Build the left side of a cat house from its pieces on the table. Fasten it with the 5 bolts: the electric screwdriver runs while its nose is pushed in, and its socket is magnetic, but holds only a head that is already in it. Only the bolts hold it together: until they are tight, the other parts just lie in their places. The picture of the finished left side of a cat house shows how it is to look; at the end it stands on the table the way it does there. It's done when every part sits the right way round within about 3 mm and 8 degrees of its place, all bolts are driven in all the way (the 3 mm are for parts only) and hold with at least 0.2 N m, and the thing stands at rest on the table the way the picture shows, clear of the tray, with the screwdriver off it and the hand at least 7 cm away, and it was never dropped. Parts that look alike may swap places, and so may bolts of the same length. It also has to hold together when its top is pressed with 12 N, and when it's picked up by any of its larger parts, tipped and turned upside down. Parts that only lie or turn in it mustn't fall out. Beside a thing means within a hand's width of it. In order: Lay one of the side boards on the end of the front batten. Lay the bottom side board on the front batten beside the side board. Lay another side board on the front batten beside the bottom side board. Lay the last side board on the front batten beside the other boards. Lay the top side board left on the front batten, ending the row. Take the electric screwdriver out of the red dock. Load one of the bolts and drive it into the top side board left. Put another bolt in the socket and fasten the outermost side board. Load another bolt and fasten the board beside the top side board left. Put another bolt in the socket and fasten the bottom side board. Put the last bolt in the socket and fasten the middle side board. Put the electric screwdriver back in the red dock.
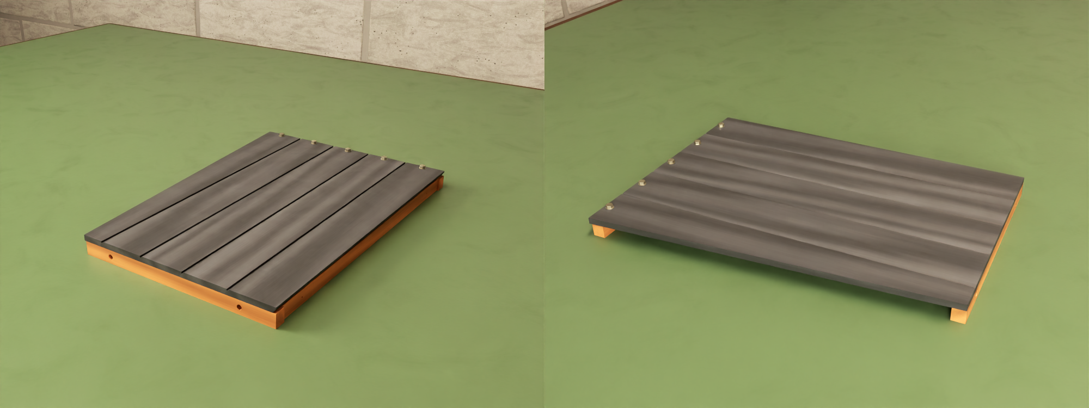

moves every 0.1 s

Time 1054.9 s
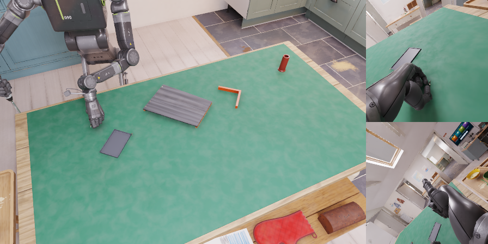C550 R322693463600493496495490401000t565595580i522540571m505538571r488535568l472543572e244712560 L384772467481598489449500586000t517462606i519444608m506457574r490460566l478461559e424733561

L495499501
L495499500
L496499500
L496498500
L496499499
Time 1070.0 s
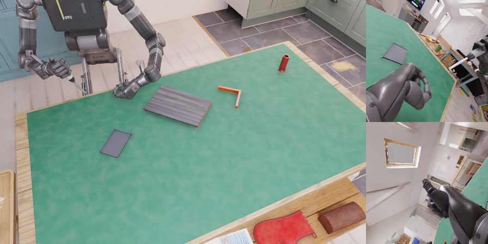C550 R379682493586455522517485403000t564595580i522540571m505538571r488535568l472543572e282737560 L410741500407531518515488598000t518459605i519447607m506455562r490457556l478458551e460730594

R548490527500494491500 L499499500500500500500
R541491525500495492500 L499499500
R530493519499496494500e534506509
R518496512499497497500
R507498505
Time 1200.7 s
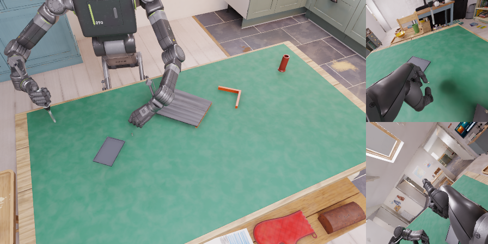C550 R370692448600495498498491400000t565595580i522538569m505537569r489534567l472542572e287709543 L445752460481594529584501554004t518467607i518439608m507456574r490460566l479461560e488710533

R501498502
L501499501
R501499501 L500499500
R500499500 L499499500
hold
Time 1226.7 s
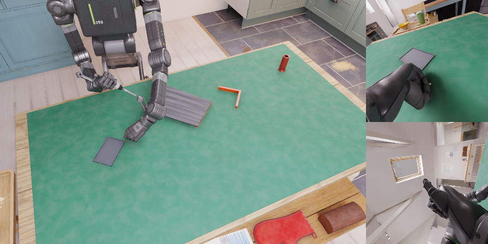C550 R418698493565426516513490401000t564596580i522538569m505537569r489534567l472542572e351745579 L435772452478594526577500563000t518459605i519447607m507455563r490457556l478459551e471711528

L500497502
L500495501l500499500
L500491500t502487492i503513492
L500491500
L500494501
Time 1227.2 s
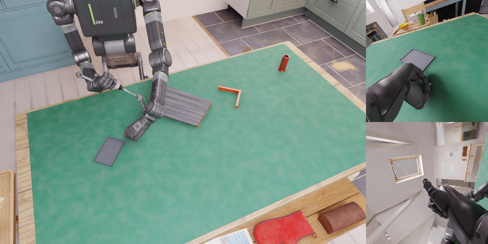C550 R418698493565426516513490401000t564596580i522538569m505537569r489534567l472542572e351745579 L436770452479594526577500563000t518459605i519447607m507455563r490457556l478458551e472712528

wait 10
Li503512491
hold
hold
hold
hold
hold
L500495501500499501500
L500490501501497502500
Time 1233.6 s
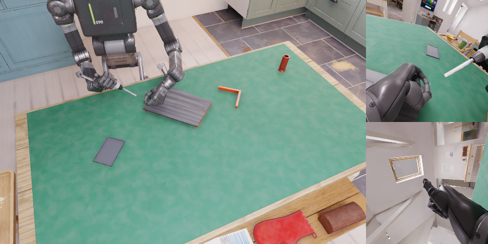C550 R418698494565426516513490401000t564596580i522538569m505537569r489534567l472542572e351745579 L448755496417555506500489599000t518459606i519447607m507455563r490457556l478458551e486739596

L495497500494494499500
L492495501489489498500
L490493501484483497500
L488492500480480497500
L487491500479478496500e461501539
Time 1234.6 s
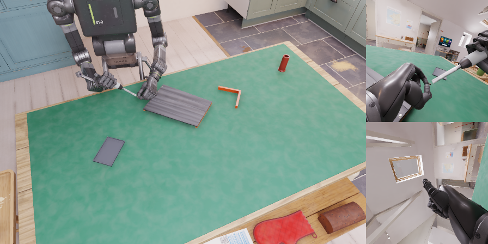C550 R418698494565426516513490401000t564596580i522538569m505537569r489534567l472542572e350745579 L442749494430552451461529587000t518459606i519447607m507455563r490457556l478458551e464741617

hold
hold
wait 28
L498498499e506499500
L497497499499501501500t502487493
L497496499
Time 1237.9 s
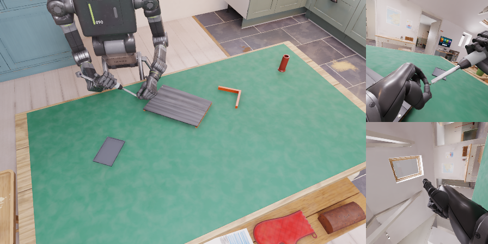C550 R418698494565426516513490401000t564596580i522538569m505537569r489534567l472542572e350745579 L441748494429552452461529588000t518459606i519447607m507455563r490457556l478458551e466740617

L497497498e506499499
L497497498
L497498498e507499499
hold
hold
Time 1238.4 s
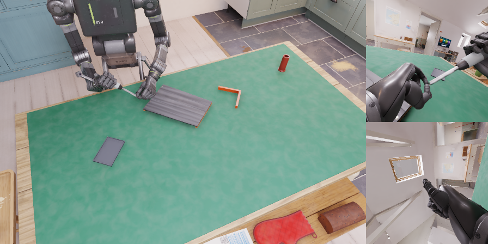C550 R418698494565426516513490401000t564596580i522538569m505537569r489534567l472542572e350745579 L440747494429551452462529588000t518459606i519447607m507455563r490457556l478458551e469740617

hold
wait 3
L500499499
L502499498
hold
hold
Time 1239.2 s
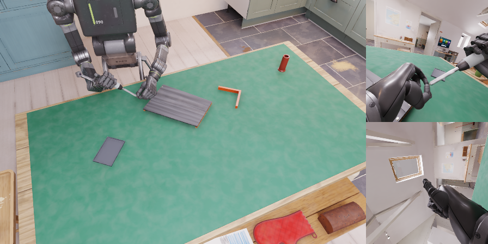C550 R418698494565426516513490401000t564596580i522538569m505537569r489534567l472542572e350745579 L441747493429551452462529588000t518459606i519447607m507455563r490457556l478458551e470740616

L499500498
L498501499
L497501500
L497501501
hold
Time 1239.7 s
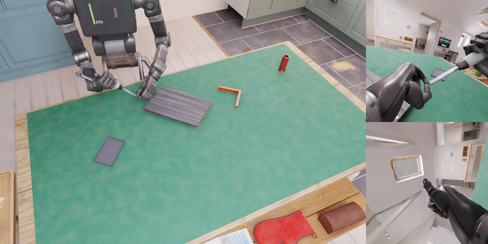C550 R418698494565426516513490401000t564596580i522538569m505537569r489534567l472542572e350745579 L440748494429551452462530588000t518459606i519447607m507455563r490457556l478458551e469740617

L499500501
L500499502
L501498502
hold
L502498499
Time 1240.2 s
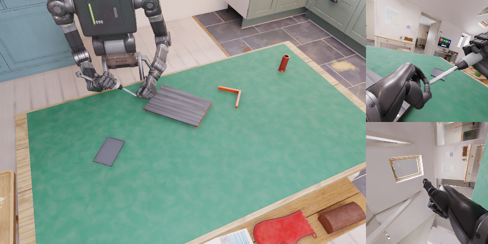C550 R418698494565426516513490401000t564596580i522538569m505537569r489534567l472542572e350745579 L440747495429551452462529588000t518459606i519447607m507455563r490457556l478458551e470740618

L502498498
L501498497
L500499497
L500500497
L499501497
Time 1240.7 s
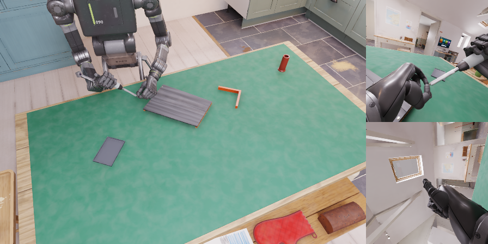C550 R418698494565426516513490401000t564596580i522538569m505537569r489534567l472542572e350745579 L441747494429551452462529588000t518459606i519447607m507455563r490457556l478458551e470740617

L497501499
L496501500502501501500
L497500500506505501500
L499498498508508501500
L500498498509509501500
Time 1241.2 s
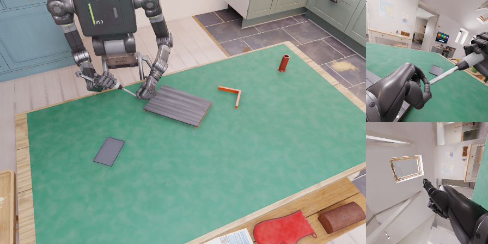C550 R418698494565426516513490401000t564596580i522538569m505537569r489534567l472542572e350745579 L440747494425553461468522592000t518459606i519447607m507455563r490457556l478458551e473740614

L500498498510510502500
L500499498510510502500
L500499498510510502500
L500499498510510501500
L500498498508508501500
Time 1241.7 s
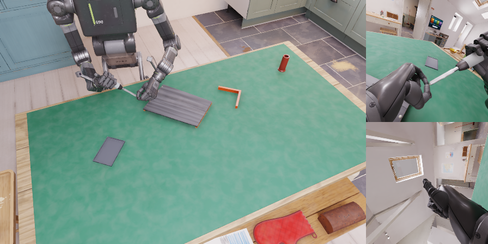C550 R418698494565426516513490401000t564596580i522538569m505537569r489534567l472542572e350745579 L440748494419556484484505599000t518459606i519447607m507455563r490457556l478458551e484739605

hold
hold
hold
hold
hold
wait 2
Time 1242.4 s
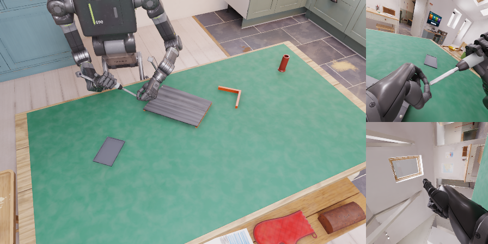C550 R418698494565426516513490401000t564596580i522538569m505537569r489534567l472542572e350745579 L440747495418556487486503599000t518459606i519447607m507455563r490457556l478458551e486738602

L499499499501501500500
L498500498504505500500
L498500498508508501500
L499500498510510501500
L500500498510510501500
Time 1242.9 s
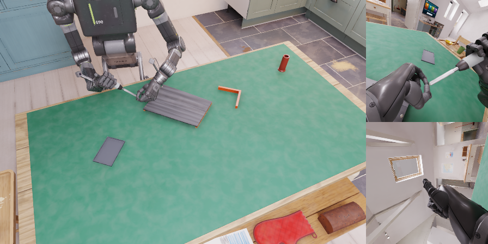C550 R418698494565426516513490401000t564596580i522538569m505537569r489534567l472542572e350745579 L440748495417555502497492600000t518459606i519447607m507455563r490457556l478458551e490737596

L499500498509510501500
L499500499509510502500
L499499499510510502500
L499499499509509501500
hold
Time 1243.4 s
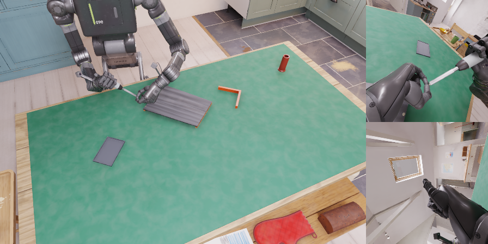C550 R418698494565426516513490401000t564596580i522538569m505537569r489534567l472542572e350745579 L439748495417551523513477597000t518459606i519447607m507455563r490457556l478458551e495734585

L499499500502502500500
L499499500
hold
hold
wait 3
L499500499503503500500
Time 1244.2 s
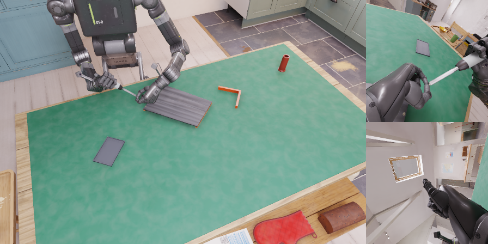C550 R418698494565426516513490401000t564596580i522538569m505537569r489534567l472542572e350745579 L439748495417551524514477596000t518459606i519447607m507455563r490457556l478458551e496734584

L499500499507507501500
L499500498509509501500
L499500498510510501500
L499500498510510501500
L499499498509510501500
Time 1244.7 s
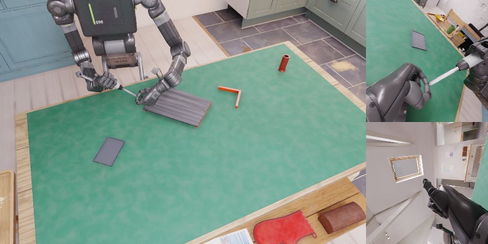C550 R418698494565426516513490401000t564596580i522538569m505537569r489534567l472542572e350745579 L439748496421544543528464589000t518459606i519447607m507455563r490457556l478458551e497731574

L499499499509510501500
L499499499509509502500
L499499499507506501500
L499499500503503500500
hold
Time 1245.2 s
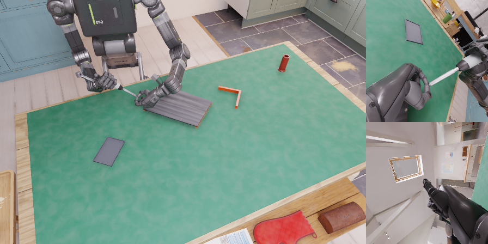C550 R418698493565426516513490401000t564596580i522538569m505537569r489534567l472542572e350745579 L439748496427536558540454579000t518459606i519447607m507455563r490457556l478458551e496729565

L500500501
L501500501500500500500
hold
hold
Lt503487492
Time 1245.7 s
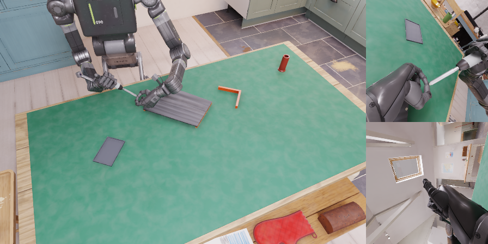C550 R418698494565426516513490401000t564596580i522538569m505537569r489534567l472542572e350745579 L440748496427536558540454579000t518459606i519447607m507455563r490457556l478458551e496729566

hold
hold
hold
L500500500
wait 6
L499500500
L500501500
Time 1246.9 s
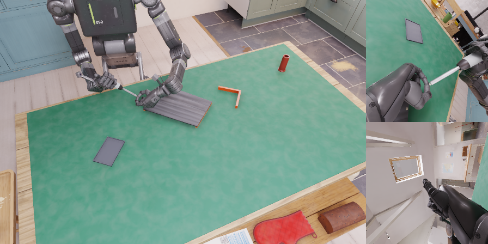C550 R418698494565426516513490401000t564596580i522538569m505537569r489534567l472542572e351745579 L440749496427537558540454579000t518459606i519447607m507455563r490457556l478458551e496729566

L501502500498499500500
L502501500495495499500
L502501501491490498500
L501500502485483497500
L500499502480479496500
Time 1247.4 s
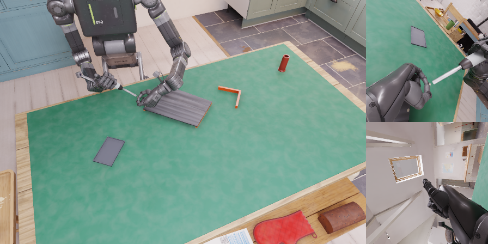C550 R418698493565426516513490401000t564596580i522538569m505537569r489534567l472542572e351745579 L441750496421544543528463589000t518459606i519447607m507455563r490457556l478458551e497731574

L500498502477477496500
L499498502477477497500
L499500503477477497500
L498500503478477496500e464514553
L498501502478476496500
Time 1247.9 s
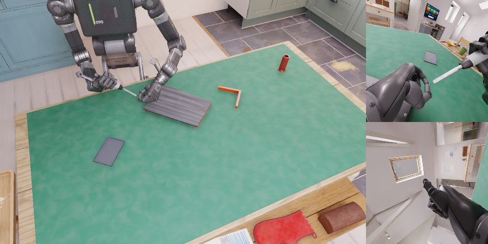C550 R418698494565426516513490401000t564596580i522538569m505537569r489534567l472542572e350745579 L442750495418556490488501599000t518459606i519447607m507455563r490457556l478458551e489737601

L498500501479477496500
L498501501481481497500
L498501500486486498500
L498502500493492499500t501487492i503512493
hold
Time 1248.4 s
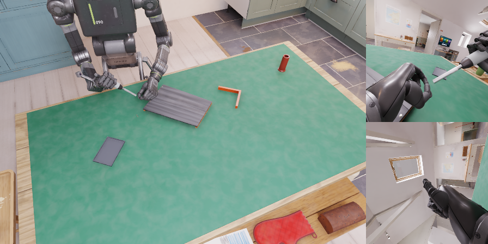C550 R418698494565426516513490401000t564596580i522538569m505537569r489534567l472542572e350745579 L442749494429552452461529588000t519458605i519449606m507455563r490457556l478458551e471740617

L500500499501501500500i503512493
Lt501486491i503512492
Li503513492
L500499499500500500500t501485490
Li503513491
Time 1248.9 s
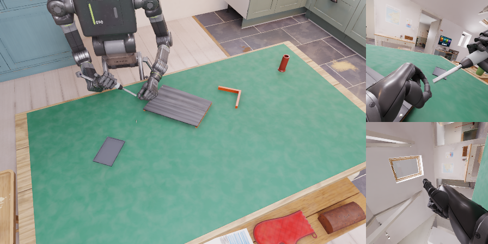C550 R418698494565426516513490401000t564596580i522538569m505537569r489534567l472542572e351745579 L442749494429552453462528588000t519458606i519449607m507455563r490457556l478458551e472740617

Lt501487492i503511493
L499500499i502511493r500500501l501501500
Lt500488492m500500501
Lt500489493i502510494r500501501l501501501
Li502509494m500500502r500501501
Lt500490493
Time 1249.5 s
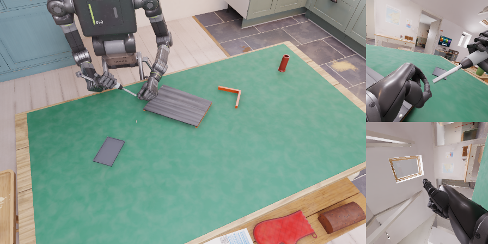C550 R418698494565426516513490401000t564596580i522538569m505537569r489534567l472542572e351745579 L442749494429552452462528588000t519457607i519449608m507455565r490458558l478459552e472740617

Lm500501501r500500501l500500501
Li502509494
hold
hold
Ll501500500
hold
hold
hold
hold
Lm500500501
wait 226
R500498501499500500500 L500500498500501499500t500491494i502508495m500500499
R500496506497501500500e495500501 L500500495500505497500t500490494
R500492513495502500500 L500499490499511494500t500491494
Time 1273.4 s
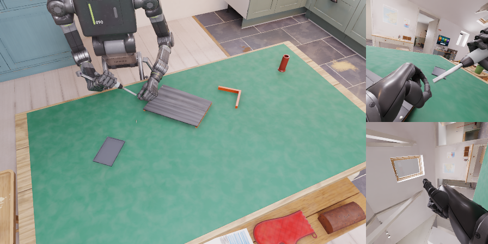C550 R418697496565426518512487402000t564596580i522538569m505537569r489534567l472542572e350745579 L442749493428554456467529590000t519457607i519449608m507456565r490458558l479459553e474740616

R502488522492504501500e495500511 L500499483499519491500t500495496i501504497m499500502r500500502l500500502
R504484532488505501500e496499515 L500501479499525488500t499500498i500499499m500502504r500502504
R503482539486505501500 L501502477499528485500t499505499i499494500m500500507r500502507l500502505e558479442
R501481542485505501500e497497523 L499502477499529485500t499504500i500496501m500500506
R500481542485506501500e495497521 L497501478499529485500t499505501i499495501r500501503l500501504
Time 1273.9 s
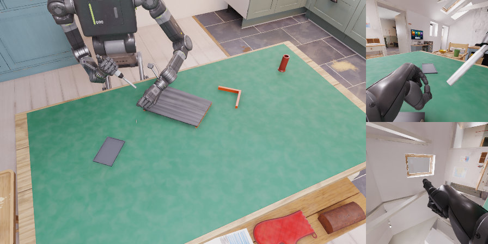C550 R420690514569433527504467406000t564596580i522538569m505537569r489534567l472542572e348744588 L441751484429569486515534593000t518461606i519445608m507457572r490460565l479461558e500732592

R499482538487505500500 L497501479499529485500t500504500i500497500m499500502r500500501
R499486527490503500500 L497500481499529485500i499497500m500500502
R500490517493502500500 L496500482499529486500t500503500i499497500
L496501483499529486500
L496502483500529486500t500502500i500498500
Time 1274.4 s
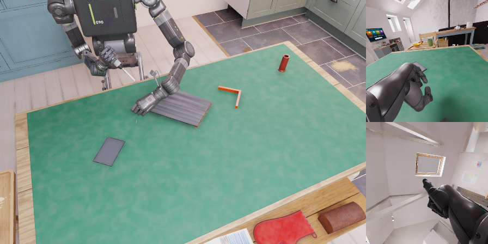C550 R420685525571437531500455410000t564596580i522538569m505537569r489534567l472542572e347743594 L440753477449585516565526571002t518466606i518440608m507457574r490460566l478461559e502724563

R499499499 L495504482500529485500
L494507482500529485500
L494511483499530486500
R499499500499500500500 L495513486499528487500
L496515491500524488500
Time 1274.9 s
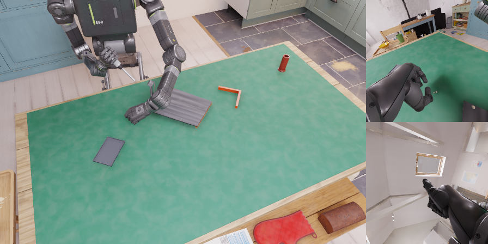C550 R420685525571437532500455411000t564596580i522538569m505537569r489534567l472542572e347743594 L438759470483593533595507530004t518467606i518439608m507457575r490460566l478461559e489712536

L497516496500518490500
L499515499500510494500
L500514500
L501511500500501499500
L500507500
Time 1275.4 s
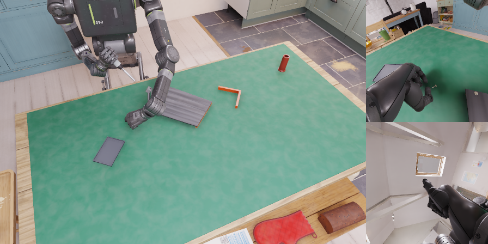C550 R420685525571437532500455411000t564596580i522538569m505537569r489534567l472542572e347743594 L439766470494594535599500517004t518467606i518439608m507457575r490460566l478461559e480708529

L499502499
hold
hold
hold
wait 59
L499500502
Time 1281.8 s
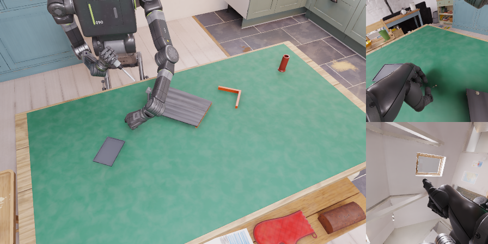C550 R420685525571437532500455411000t564596580i522538569m505537569r489534567l472542572e347743594 L439766470495594535599500517004t518467606i518439608m507457575r490460566l478461559e480708528

L499502505
L499504508499499500500
L499506509
L499507508
L499507506
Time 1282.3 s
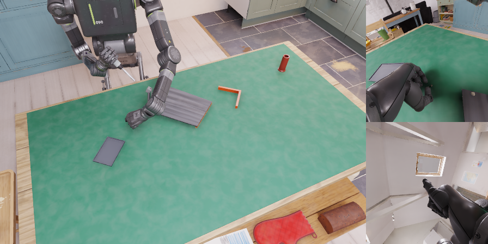C550 R420685525571437532500455411000t564596580i522538569m505537569r489534567l472542572e347743594 L438769473494594534598500518004t518467606i518439608m507457575r490460566l478461559e482711532

L499508503
L499507501
L499505500
hold
hold
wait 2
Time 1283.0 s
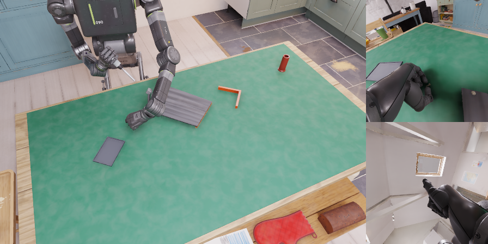C550 R420685525571437532500455411000t564596580i522538569m505537569r489534567l472542572e347743594 L438772474494594534598500518003t518466606i518440608m507457575r490460566l478461559e481712532

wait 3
L500501501t500498500i500502500
Lt500498499i500502499m500500499
Lt501495498i501505498m500500497r500500497l501500498
Lt501493497i501507497
L500501500m500500497r500500497l501500497
Lt500496499m500500497r500500497
L499500500m500500497l500500498
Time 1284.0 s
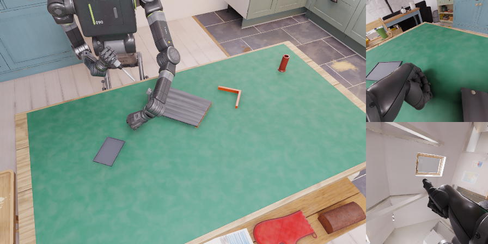C550 R420685525571437532500455411000t564596580i522538569m505537569r489534567l472542572e347743594 L438772474494594534598500518000t519460604i519446605m507457570r490460562l479461556e481712532

Lt500496499i501503499m500500497r500500497l500500498
Li501504499m500500497r500500497l500499498
Lt500496499m500500497l501499498
L499501501t500495498i500505498m500500497r500499497l500499498
Lm500500497l500499498
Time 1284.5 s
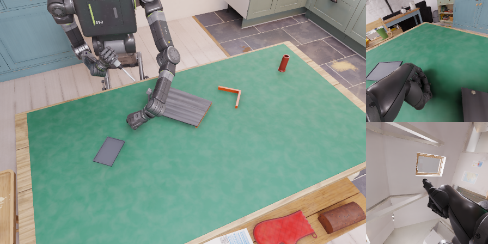C550 R420685525571437532500455411000t564596580i522538569m505537569r489534567l472542572e347743594 L438772474494594534598500518000t519460604i519446606m507457565r490460558l479460553e481712532

Lm500499498
Li501505498r499499499l500499499
Lm500499499l500499499
Lm500499499r500498499
hold
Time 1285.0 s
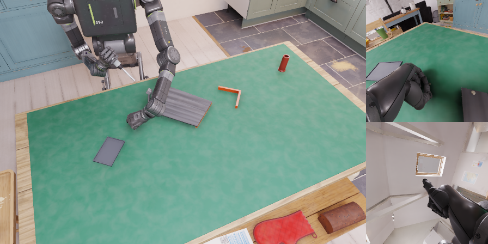C550 R420685525571437532500455411000t564596580i522538569m505537569r489534567l472542572e347743594 L438772474494594533598500518000t518460605i519447606m507455563r490458556l478458551e482712532

Le489510504
Lt500493497i501506497
L499501501t501488493i502510494m500500501
Lt501487493i502511494
L498499500500500500500i502512493
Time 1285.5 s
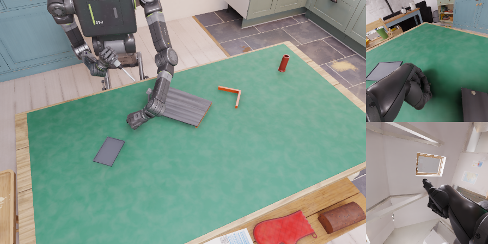C550 R420685525571437532500455411000t564596580i522538569m505537569r489534567l472542572e347743594 L438772474494594533598500518000t518459605i519447606m507455563r490457556l478458551e479715533

L499497500
L499493500t501487492i502512492m500500499
L500490500
L500492500
hold
